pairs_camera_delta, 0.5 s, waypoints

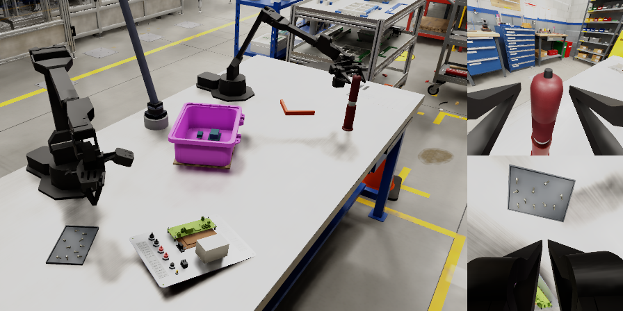R -368 121 1178, 0 88 47, -24 -46 86, 7. L 487 -292 1753, 24 71 -67, -97 10 -24, 62. Camera 852, 3 -86 -52

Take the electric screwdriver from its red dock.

R: position x=-81 y=+107 z=-29 rotation rx=+2.2 ry=+11.7 rz=+8.6 | L: position x=+0 y=+0 z=+0 rotation rx=+0.1 ry=+0.0 rz=+0.0
